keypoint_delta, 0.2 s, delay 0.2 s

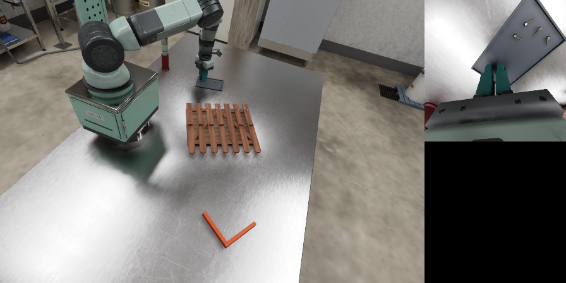R 39 751 1106, 0 100 0, 68 0 -73, 10. Camera 773, 9 75 65, 99 -12 0

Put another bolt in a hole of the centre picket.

R500505500503500496497500503
